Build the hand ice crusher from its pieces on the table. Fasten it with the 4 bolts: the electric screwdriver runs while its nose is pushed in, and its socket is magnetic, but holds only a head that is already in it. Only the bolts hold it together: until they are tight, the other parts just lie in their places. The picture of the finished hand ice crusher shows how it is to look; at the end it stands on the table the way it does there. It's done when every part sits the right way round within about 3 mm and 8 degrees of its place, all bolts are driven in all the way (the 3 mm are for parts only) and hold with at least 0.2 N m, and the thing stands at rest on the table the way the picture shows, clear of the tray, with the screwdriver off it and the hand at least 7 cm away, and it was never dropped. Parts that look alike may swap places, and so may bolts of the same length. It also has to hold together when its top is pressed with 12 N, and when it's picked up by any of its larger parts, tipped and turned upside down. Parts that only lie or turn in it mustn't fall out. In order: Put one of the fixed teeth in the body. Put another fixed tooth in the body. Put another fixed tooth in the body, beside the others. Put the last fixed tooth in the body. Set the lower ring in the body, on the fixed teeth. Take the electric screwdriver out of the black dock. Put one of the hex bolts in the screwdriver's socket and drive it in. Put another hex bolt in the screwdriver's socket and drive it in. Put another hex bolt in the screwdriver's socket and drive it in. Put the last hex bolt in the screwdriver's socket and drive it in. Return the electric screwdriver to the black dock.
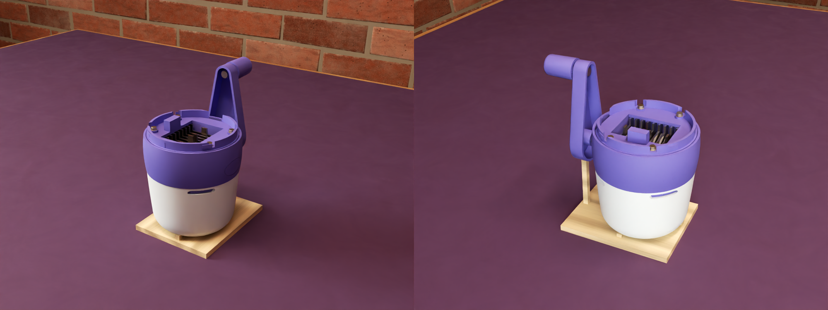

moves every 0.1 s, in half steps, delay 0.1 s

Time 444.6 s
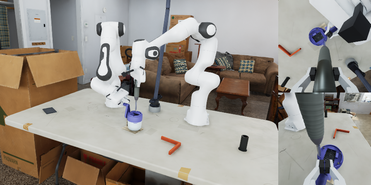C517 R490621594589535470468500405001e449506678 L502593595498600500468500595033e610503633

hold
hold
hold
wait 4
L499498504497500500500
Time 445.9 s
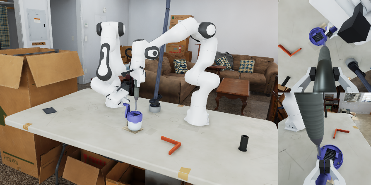C517 R490621594589535470468500405001e449506678 L502593595499600499468501595033e610503633

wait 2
L500500500
L500502500
L500506500
L500506500
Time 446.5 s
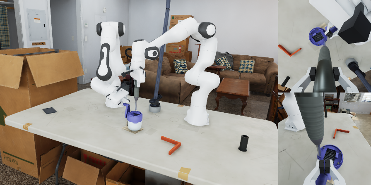C517 R490621594589535470468500405001e449506678 L502594595499600499468501595033e609503632

hold
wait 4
R500502500 L500502500
R500508500 L500510500
R500512500 L500514500
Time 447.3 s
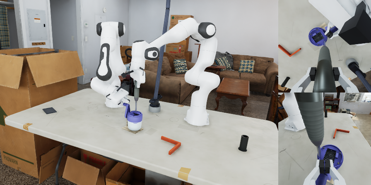C517 R490621594589535470468500405001e448506678 L502595595499600499468501595033e609503632

R500512500 L500514500
L500514500
R500504500
hold
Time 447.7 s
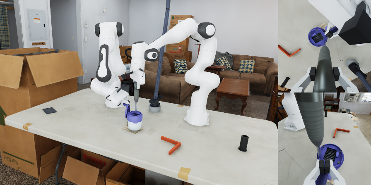C517 R490623594589534470468500405001e446507676 L502596595500600499468501595033e608503631

R500506500
L501510501
R499506501
L501512501
